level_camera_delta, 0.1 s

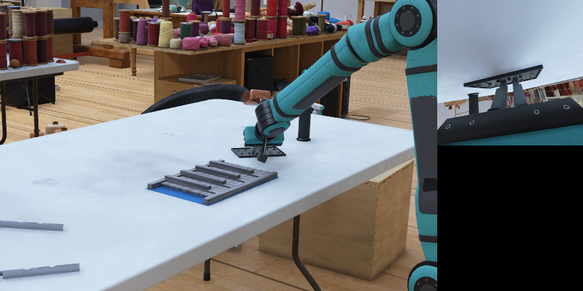R 131 552 2112, -12 61 78, -99 0 -16, 13. Base. Camera 572, 1 25 97, 100 -2 0

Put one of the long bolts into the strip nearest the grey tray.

R500500500500500500487
